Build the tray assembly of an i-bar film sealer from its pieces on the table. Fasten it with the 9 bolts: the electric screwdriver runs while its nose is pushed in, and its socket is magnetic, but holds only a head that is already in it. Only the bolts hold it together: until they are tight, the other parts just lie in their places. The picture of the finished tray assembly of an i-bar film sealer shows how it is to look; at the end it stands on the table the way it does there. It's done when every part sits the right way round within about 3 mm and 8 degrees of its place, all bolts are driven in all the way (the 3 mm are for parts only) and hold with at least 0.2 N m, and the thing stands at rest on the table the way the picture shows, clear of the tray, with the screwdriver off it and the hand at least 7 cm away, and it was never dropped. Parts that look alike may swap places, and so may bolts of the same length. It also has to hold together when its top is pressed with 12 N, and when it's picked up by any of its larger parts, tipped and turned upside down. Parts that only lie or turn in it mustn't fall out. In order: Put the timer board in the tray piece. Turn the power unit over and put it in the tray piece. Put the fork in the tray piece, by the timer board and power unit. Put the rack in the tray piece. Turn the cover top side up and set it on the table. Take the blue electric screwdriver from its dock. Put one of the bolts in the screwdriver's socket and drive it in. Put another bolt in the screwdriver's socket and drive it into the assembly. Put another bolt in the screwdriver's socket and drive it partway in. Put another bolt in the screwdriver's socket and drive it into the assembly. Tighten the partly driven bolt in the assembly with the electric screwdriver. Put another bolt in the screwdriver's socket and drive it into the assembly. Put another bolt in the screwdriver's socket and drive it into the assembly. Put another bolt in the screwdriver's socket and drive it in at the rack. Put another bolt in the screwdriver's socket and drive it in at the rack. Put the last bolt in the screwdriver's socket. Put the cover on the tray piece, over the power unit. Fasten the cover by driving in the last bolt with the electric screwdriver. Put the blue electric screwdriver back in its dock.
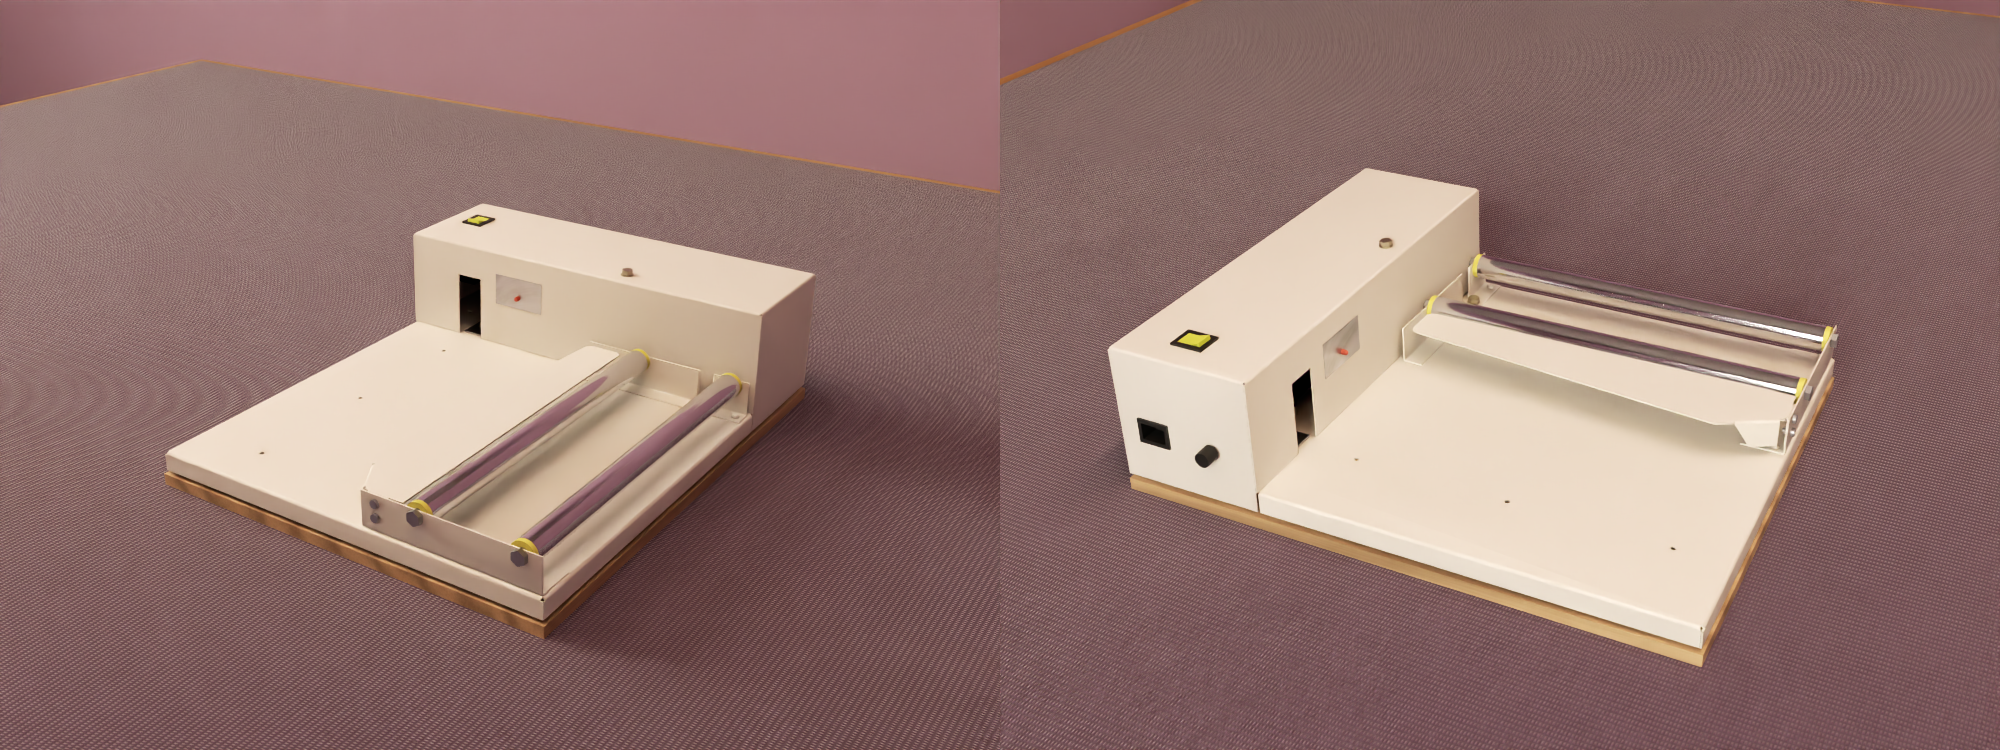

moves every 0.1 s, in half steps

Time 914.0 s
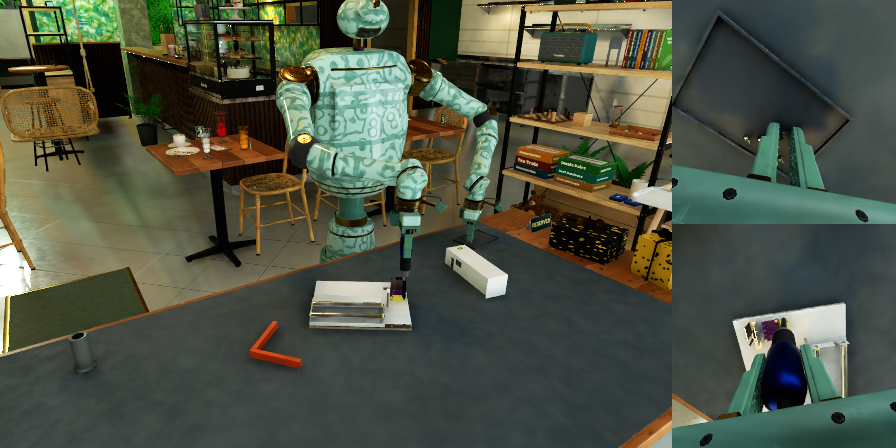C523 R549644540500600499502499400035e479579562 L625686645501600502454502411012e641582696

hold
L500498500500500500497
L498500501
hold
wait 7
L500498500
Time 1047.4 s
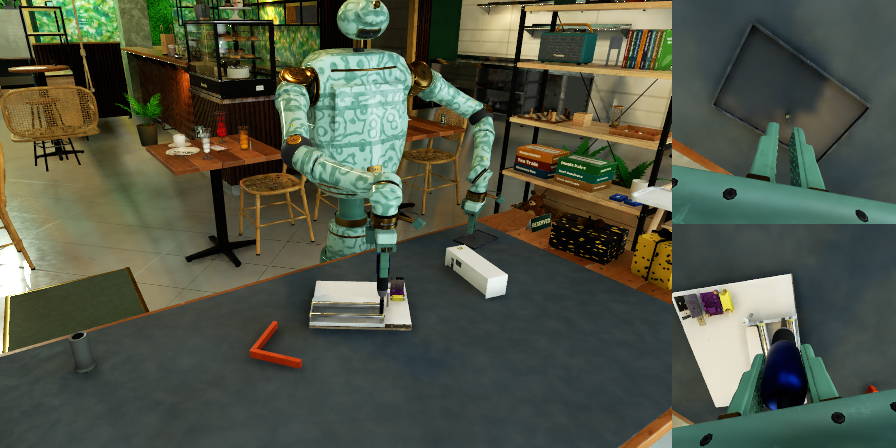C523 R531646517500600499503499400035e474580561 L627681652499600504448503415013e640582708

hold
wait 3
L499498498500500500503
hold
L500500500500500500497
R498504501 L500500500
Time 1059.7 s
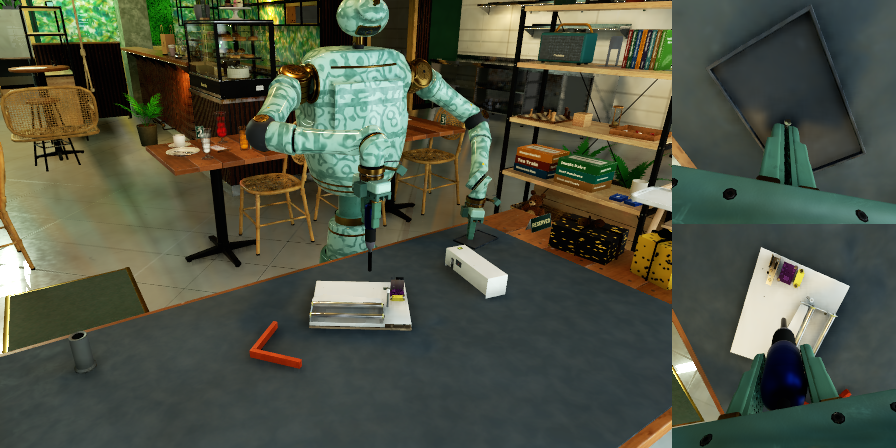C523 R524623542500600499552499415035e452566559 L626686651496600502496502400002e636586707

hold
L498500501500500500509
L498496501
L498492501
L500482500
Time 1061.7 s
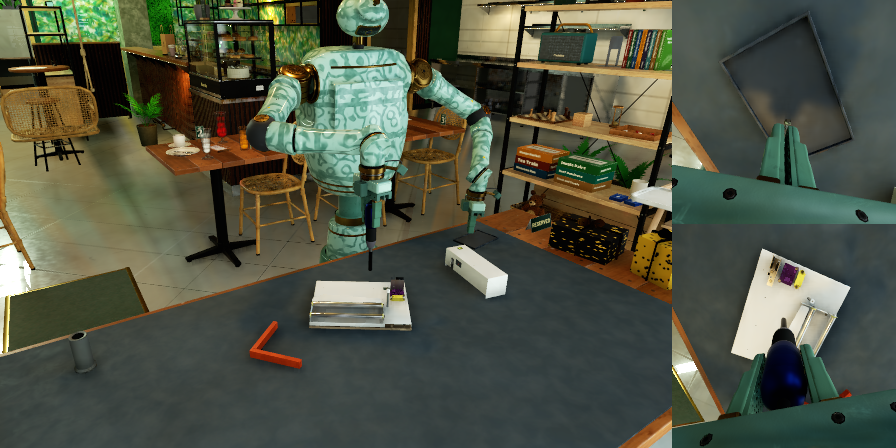C523 R524623544500600499552499415035e453566558 L625680650495600501500501400002e638582709

R526490541504496494500 L480494485495466518500
R536488556505494493500 L472494478494452525500
R542488569505492491500 L464492471495440531500
R546486578506490488500 L459488466497432535500
R546486582507490488500 L459486464501430535500
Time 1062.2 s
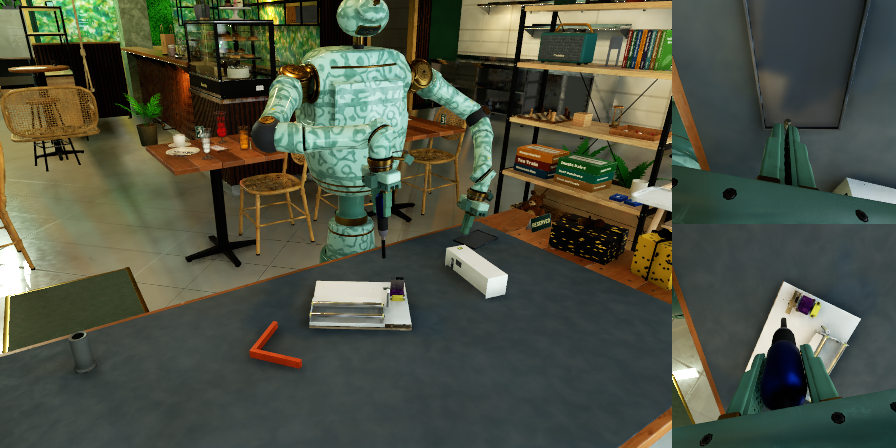C523 R534620559508600503557498418035e457567558 L617678644474596490545503411002e637583710

R549484583507490488500 L455484462507428537500
R550484580507490488500 L454484460512426539500
R550486580506492488500 L453486458515426541500
R548486581506492488500 L454486460521428543500
R545488580505490487500 L455486462523430544500
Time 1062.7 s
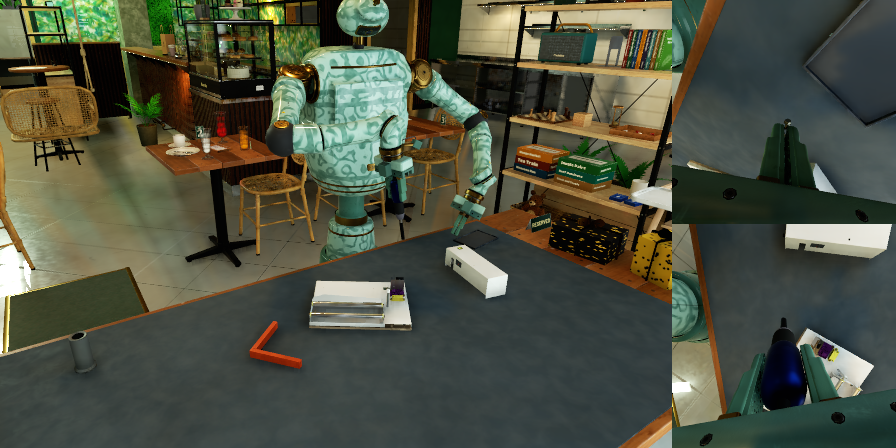C523 R547617581518598509563495423035e466570558 L604674634453585476585536461002e635587708

R543494571506492488500 L457486461526434545500
R539502559505494491500 L453486458530434548500
R531508541503496492500 L453486458534434548500
R519510526 L454486460538436546500
R508510516501498497500 L455484462542438546500
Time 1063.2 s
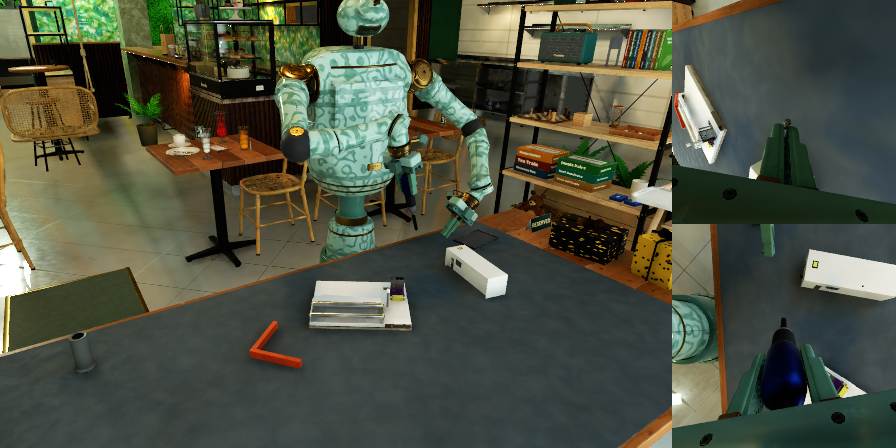C523 R556618594525596513567493426035e475574560 L591670623438570464565571527002e632593703

R502508508 L455484462545440547500
L455484462547442548500
L456482459550444549500
R500498500 L454482460552446548500
L454482460554446547500
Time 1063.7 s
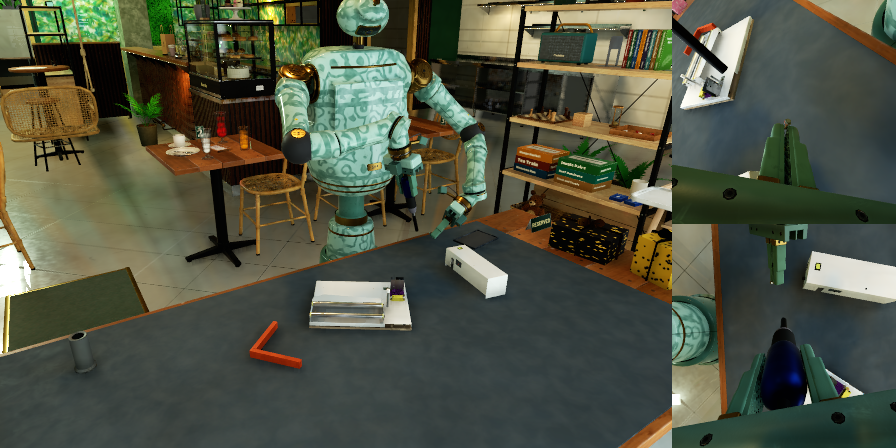C523 R557619595526596513567492426035e475576561 L579665612430558458503561579002e630596695

L457484461557448546500
L458486463558450543500
L463488469552458535500
L468490475542466527500
L479494484529476519500
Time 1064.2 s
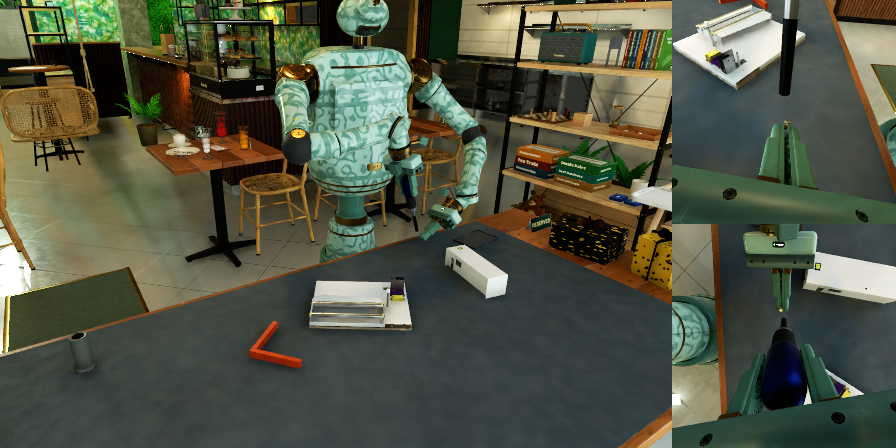C523 R557620595526596513567492426035e475576561 L569662602429554455453511588002e629596685

L487498491519486511500
hold
hold
hold
hold
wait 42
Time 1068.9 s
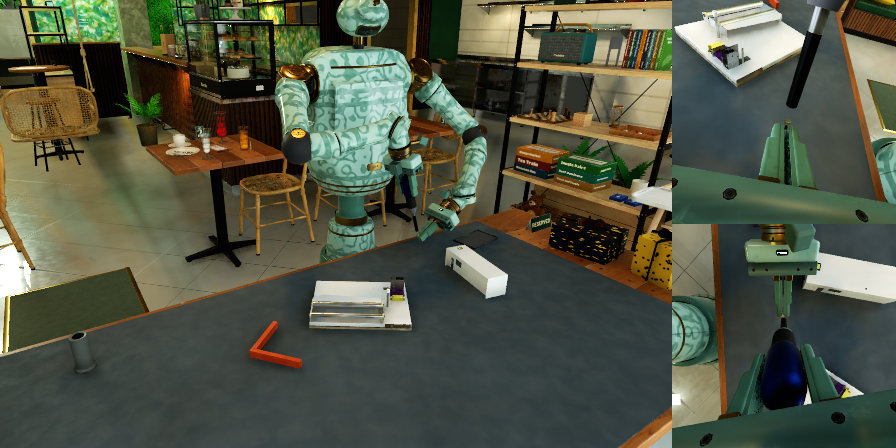C523 R557620595526596513567492426035e475576561 L567662600429555455448501585002e629596683

L500498500500500500492
L497494499
L496492497
L495488498
L496486497
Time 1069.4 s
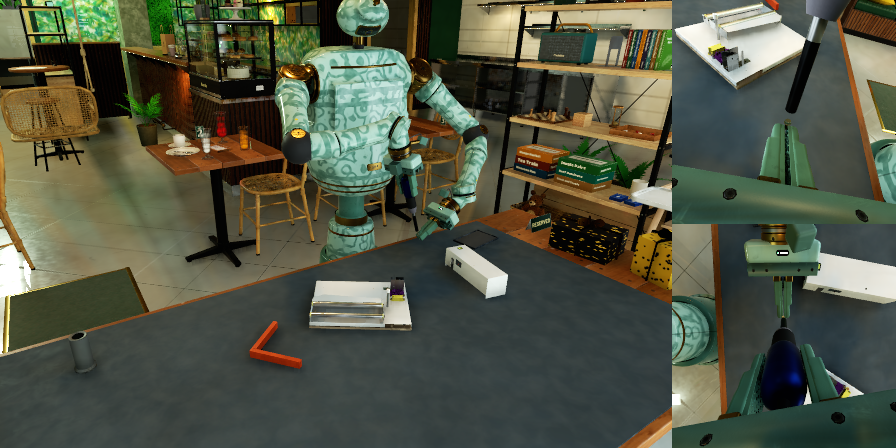C523 R557620595526596513567492426035e475576561 L567661600429555455448501585002e630595683

L496486497
L496488497
L497490499
L498492501
L497492499
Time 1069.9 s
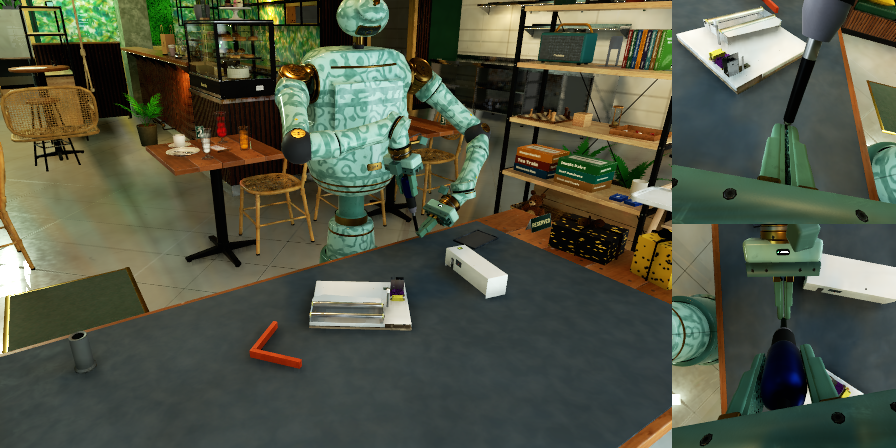C523 R557619595526596514567493426035e475575561 L566658599429555455447501585002e631594682

hold
hold
hold
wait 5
L498498501
L498500501
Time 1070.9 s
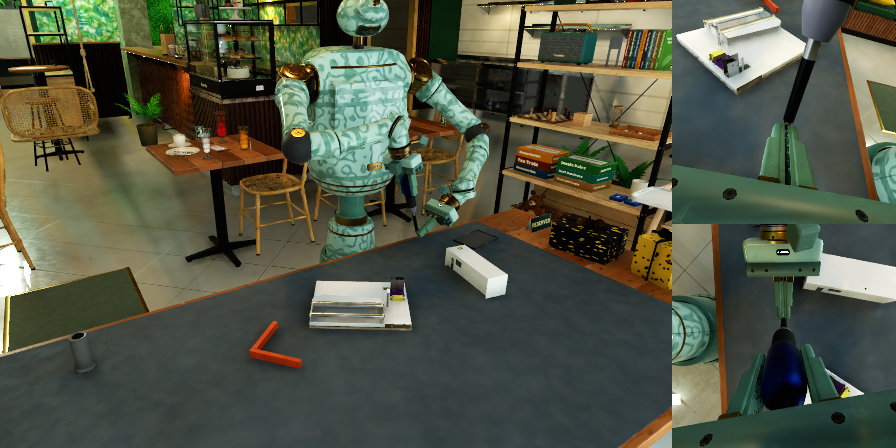C523 R557619595525596513567493426035e475575561 L566658599429555456448501585002e631594682

hold
L500498500
L502496499
R501500502502502499500 L503496501
R499500503505514502500 L502496504
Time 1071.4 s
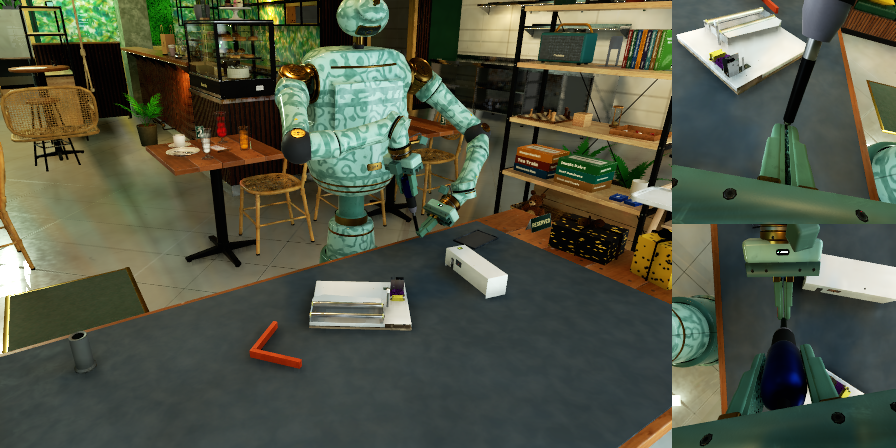C523 R557619595526596514566493425035e475575561 L566658599429555456448501585002e631594682

R499502503507528505500 L498498505
R499502503508534507500
R499500503510536506500 L495498503
R499500503510540506500 L495498498
R499500503512544506500e501504502 L497498495
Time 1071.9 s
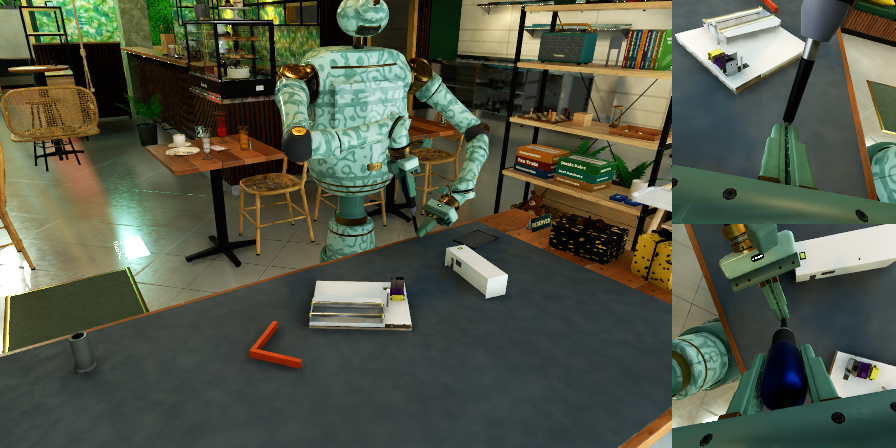C523 R557619595525596513537503407035e475574560 L565658599429555456448501585002e631594683

R502500504512548506500 L500496496
R500500504514552507500 L504496498
R500498504517556507500 L503496501
R498498505518560509500 L504498503
R500498504519562511500 L500498504
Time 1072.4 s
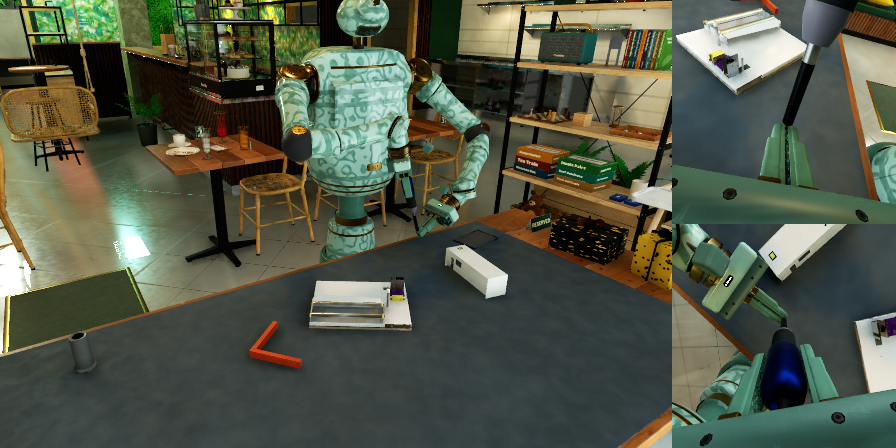C523 R558619595526596512491515402035e475574560 L566657599429555456448501585001e631594682

R499498503519562511500
R499498503519562511500 L496500502
R499498503516562510500
R501496502516558510500e503500501 L497500499
R501496502514548507500 L499498498
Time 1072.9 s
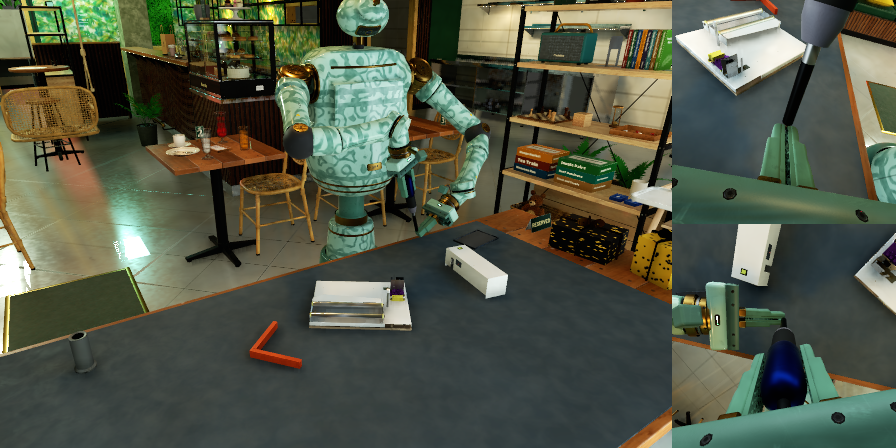C523 R558619594524596513438525426035e476572560 L565657599429555455448501585001e631594682

R501498502505516502500
R498498501498486496500 L500498500
R498498501496482497500
R499498503499492498500
R499498503
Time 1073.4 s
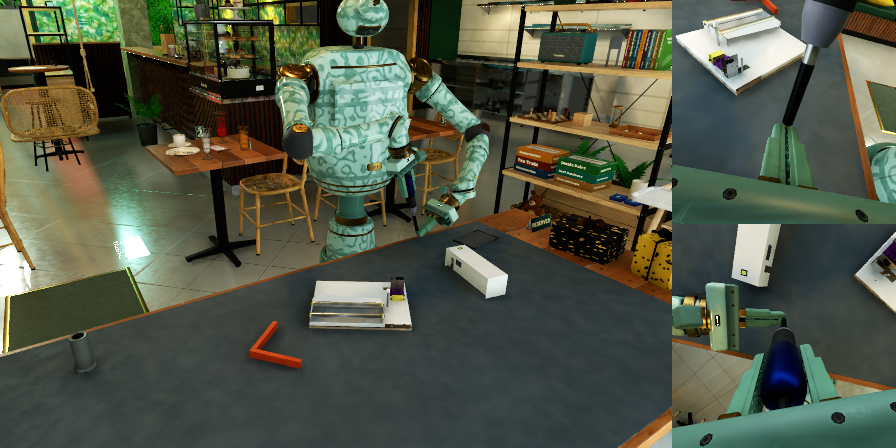C523 R558619594524596513437526426035e476572560 L566657599429555456448501585001e631594682

hold
hold
hold
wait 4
L500500500500500500514
L500500500500500500511
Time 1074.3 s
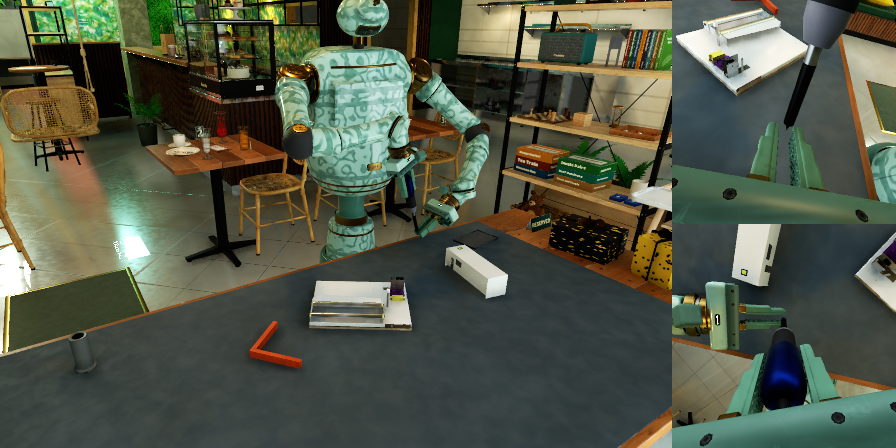C523 R558619594524596513438526426035e476572560 L566657599429555456448501585015e631594682

hold
hold
hold
hold
hold
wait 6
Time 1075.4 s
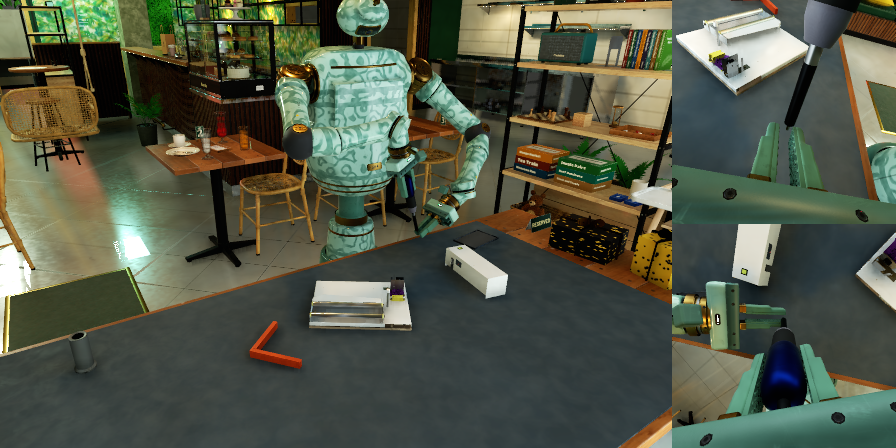C523 R558619594524596514437526426035e476572560 L566657599429555456448501585012e631594682

R498494501 L501498502
R497488499
R490480494 L512496503503500496500
R482472486498500501500 L527494505505500491500
R467472472495500504500 L546490509508498485500
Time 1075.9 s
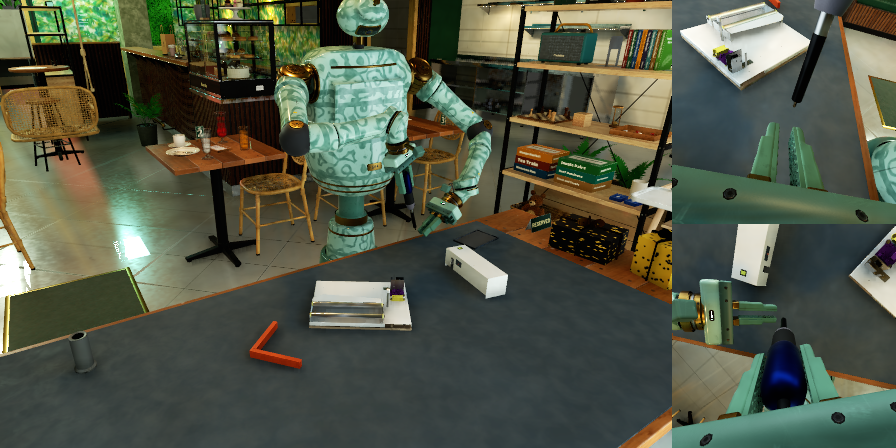C523 R556616593524596513437526426035e474570559 L569657600431557456448501585012e633592682

R450476460495500509500 L569488514512498479500
R436482449494500512500 L586486517517500474500
R424486439493500512500 L598486520519502471500
R421490436493500514500 L603484521520500468500e534434497
R421492432492500515500 L604482523521500465500
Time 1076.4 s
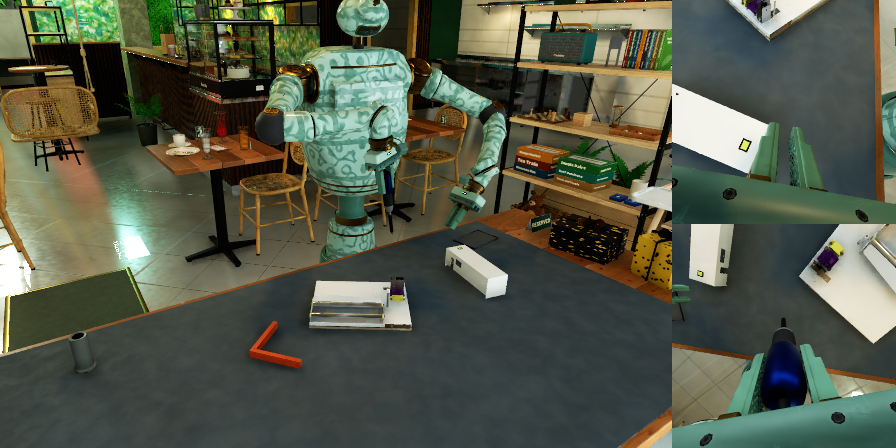C523 R537612577513599507435514425035e459561556 L594653605450580467447502585012e642576683

R420494430492500515500 L605482525521500465500
R418494431492500515500 L606482527522502467500
R422494435491500513500 L610482525522502467500
R430492442493500512500 L612478522521500465500
R449494458495500509500 L611480523521500465500
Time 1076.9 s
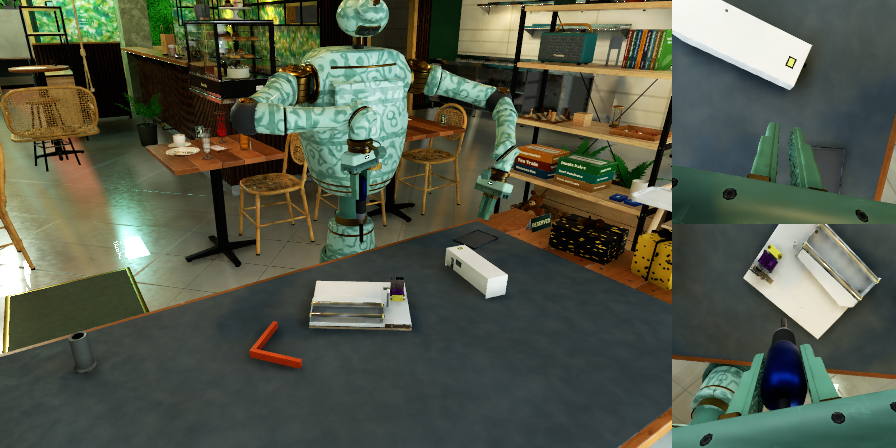C523 R517611561501600500435501424035e443555558 L623648611477596484448502585012e647564684

R467496472496500506500 L609480523520500468500
R482496486 L595482523517500472500
L581484521517500474500
R498498501 L561486515513502481500
L539490508507502488500
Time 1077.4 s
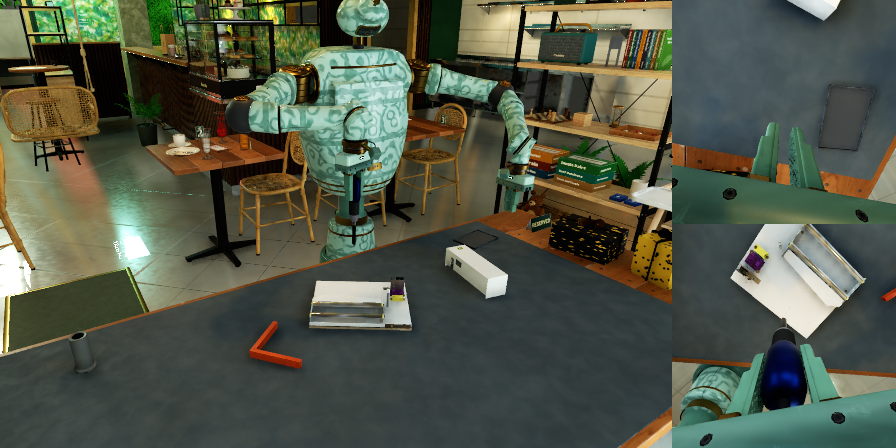C523 R514610558499600499435499424035e440554559 L645645616499600497449502586012e648559683

L520496504505500491500
L505498502
hold
hold
hold
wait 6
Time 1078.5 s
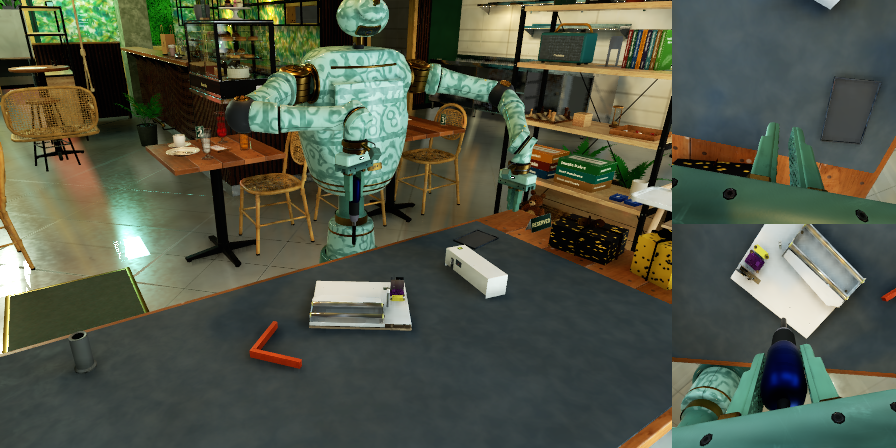C523 R514611558499600499435499424035e440554559 L646644616501600499449502586012e648558682

hold
hold
hold
hold
hold
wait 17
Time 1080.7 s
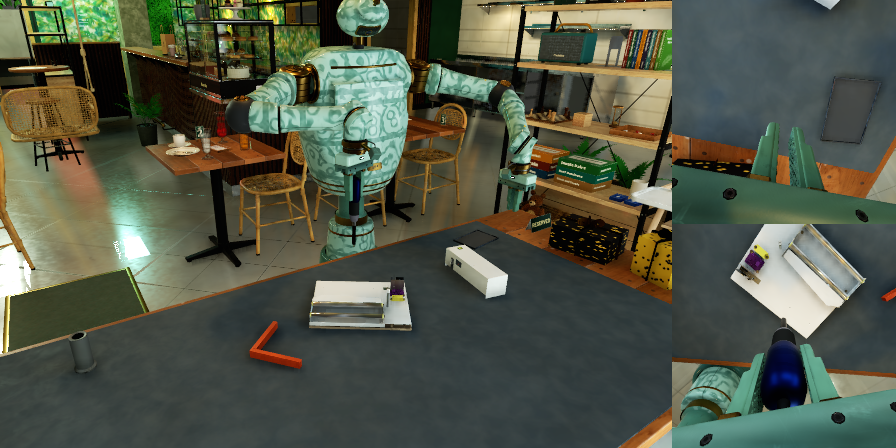C523 R514611558499600499435499424035e440554559 L646644616501600499449502586012e648558682

hold
hold
hold
hold
hold
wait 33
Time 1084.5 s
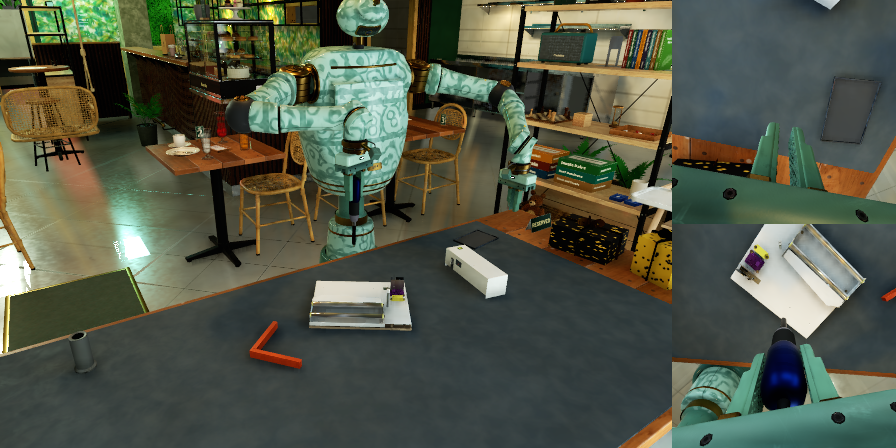C523 R514611558499600499435499424035e440554559 L646644616501600499449502586012e648558682

hold
hold
hold
hold
hold
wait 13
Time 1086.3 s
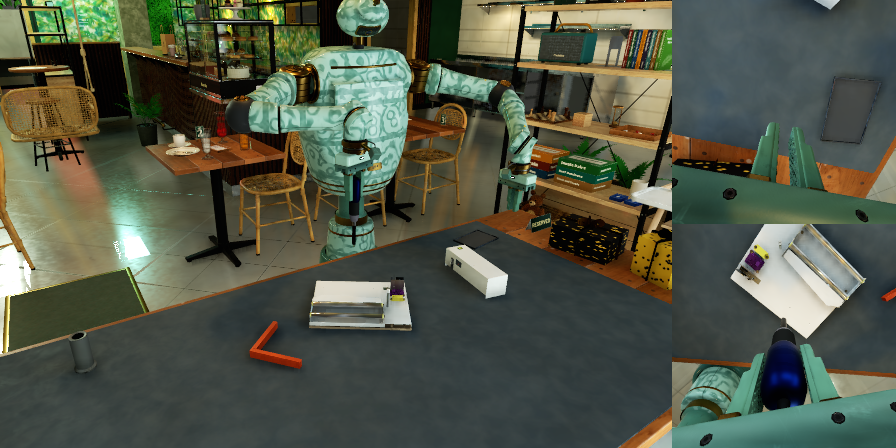C523 R514611558499600499435499424035e440554559 L646644616501600499449502586012e648558682

hold
hold
hold
hold
hold
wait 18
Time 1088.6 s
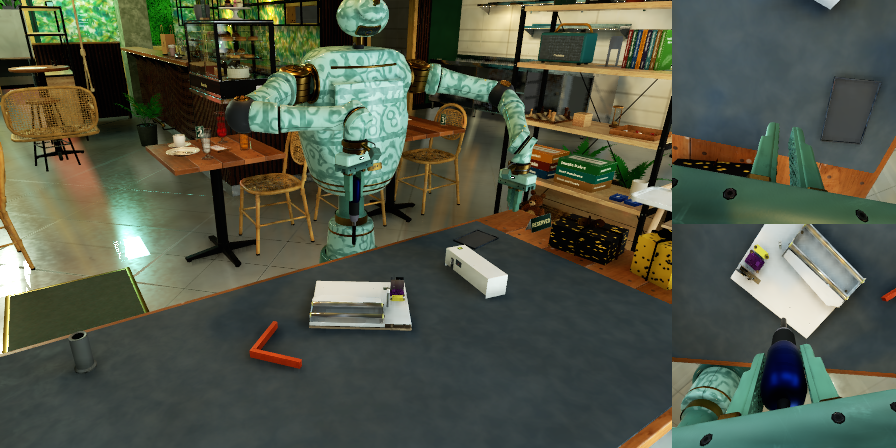C523 R514611558499600499435499424035e440554559 L646644616501600499449502586012e648558682

hold
hold
hold
hold
hold
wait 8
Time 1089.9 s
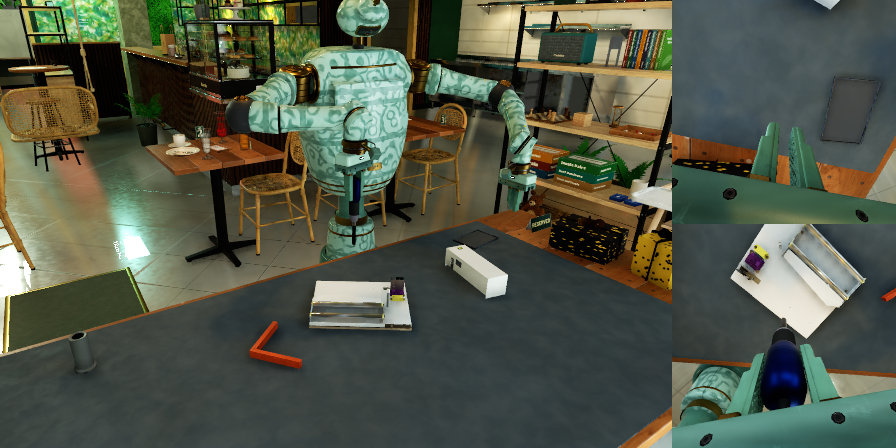C523 R514611558499600499435499424035e440554559 L646644616501600499449502586012e648558682

hold
hold
hold
hold
hold
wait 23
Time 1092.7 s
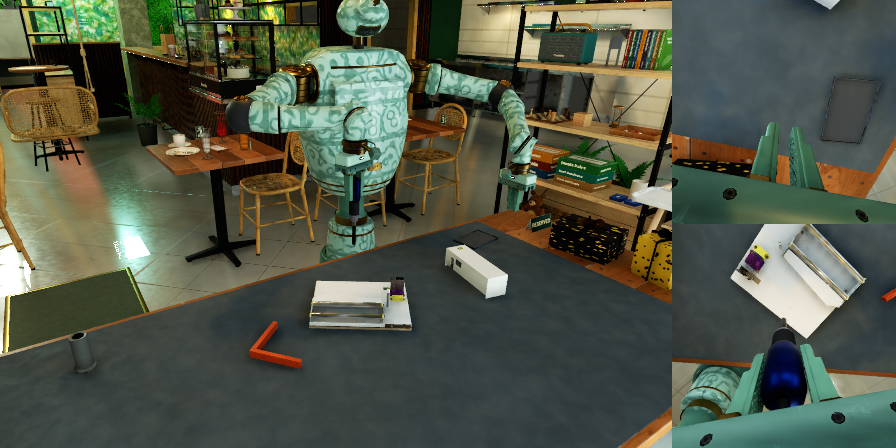C523 R514611558499600499435499424035e440554559 L646644616501600499449502586012e648558682

hold
hold
hold
hold
hold
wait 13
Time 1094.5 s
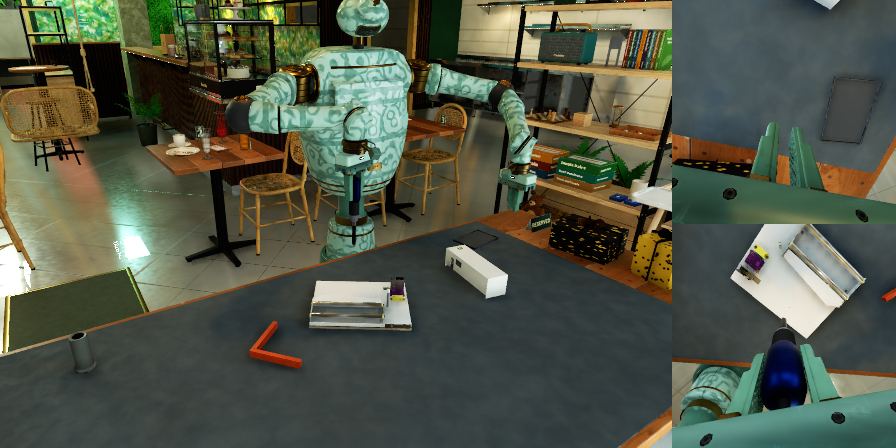C523 R514611558499600499435499424035e440554559 L646644616501600499449502586012e648558682

hold
hold
L500500500500502500522
L494502496497508499500
L486506489495516498540
L473510480491530495539
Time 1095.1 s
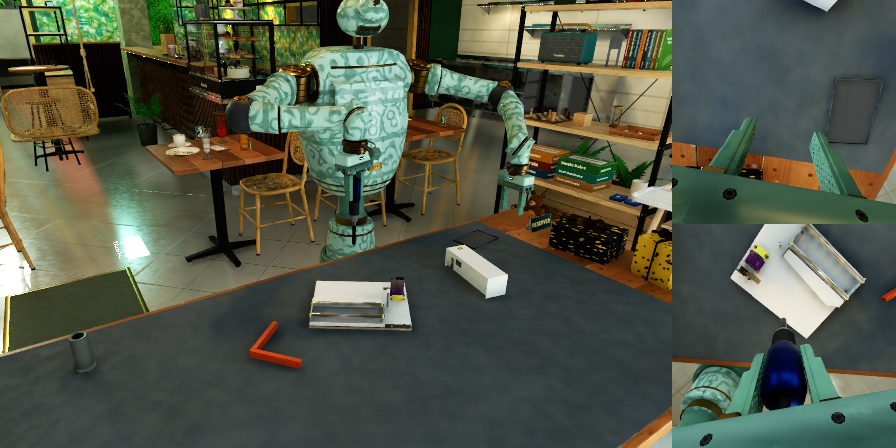C523 R514611558499600499435499424035e440554559 L644645614502600496456505590071e648559682

L460514472489546492539
L449522462486562489500
L439528456484574485500e491520476
L435528451482576482500
L434528450483576477500
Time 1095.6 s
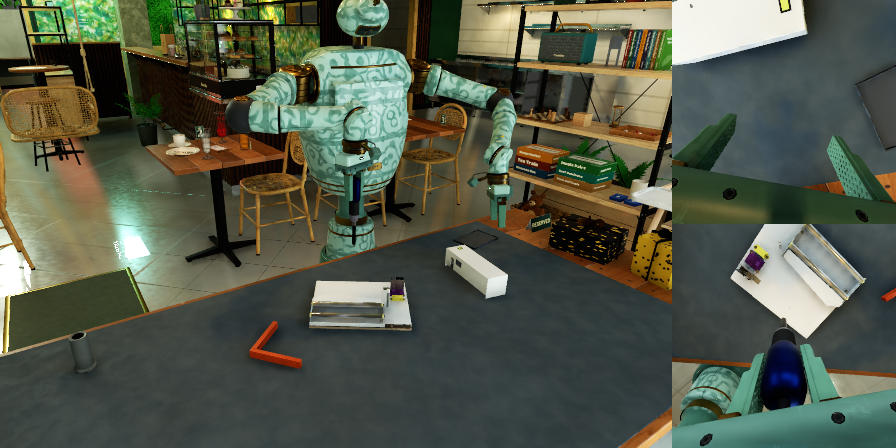C523 R514611558499600499435499424035e440554560 L630652604508598479518519597096e646564676

L434530450483576475500
L433530452486578471500
L434526454487576468500e477526458
L436524453488572466500
L440526453489566468500
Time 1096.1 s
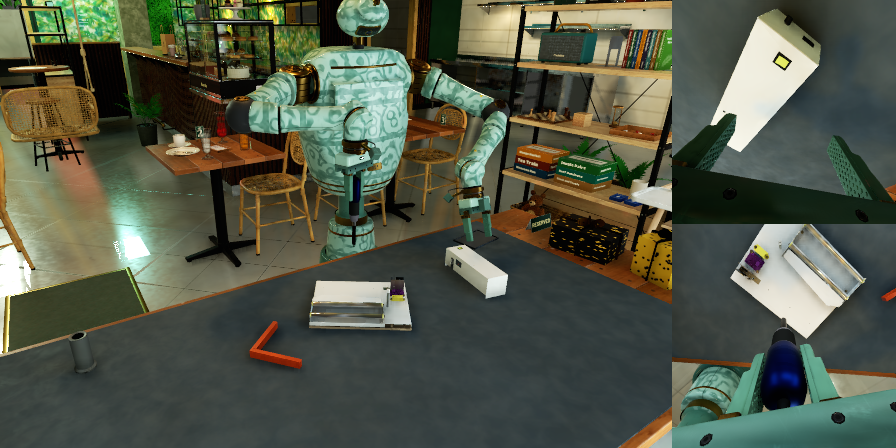C523 R514611558499600499435499424035e440554559 L612660591513591461580513559096e640572665

L450530455491556471500
L464530462493542477500
L479528470496528482500
L491522482497516490500e483510477
L497516490
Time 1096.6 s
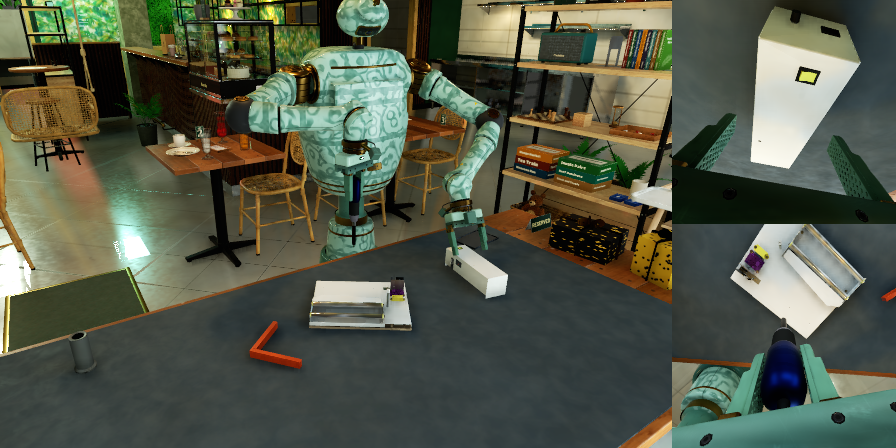C523 R514611558499600499435499424035e440554559 L606668583515587453595501532096e632578657

hold
hold
hold
hold
hold
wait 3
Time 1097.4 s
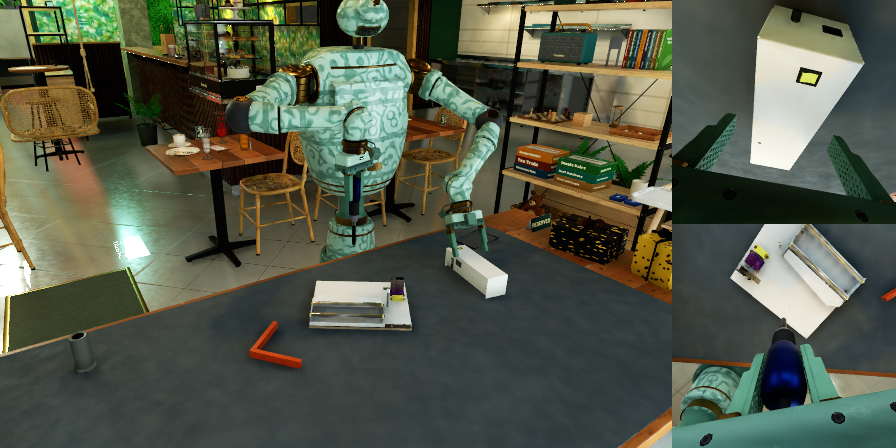C523 R514611558499600499435499424035e440554559 L606668582515587453595501532096e632578656

hold
hold
hold
hold
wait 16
L500500500500500500503
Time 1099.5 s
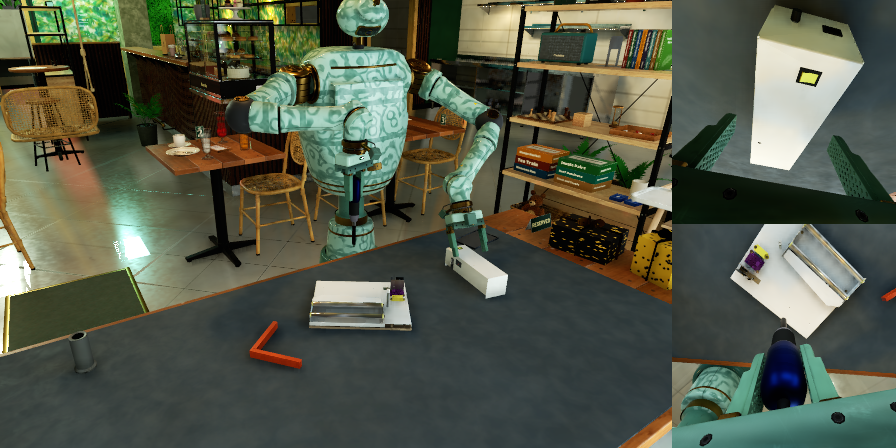C523 R514611558499600499435499424035e440554559 L606668582515587453595501532097e632578656

L501504497
L503508496499500498488
L504514494
L504522489500500500485
L504526485
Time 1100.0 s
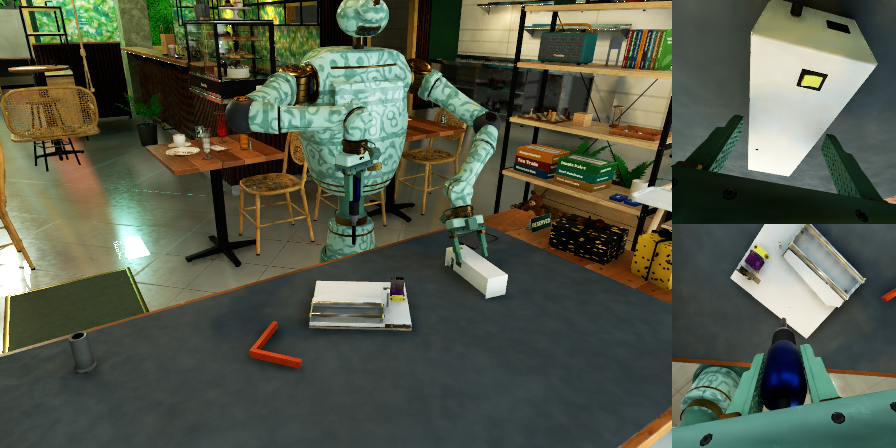C523 R514611558499600499435499424035e440554559 L607672580515587453595501532082e630580655

L504524485497498499500
L503520488
L503516492500500500500
L504510494
L501506497
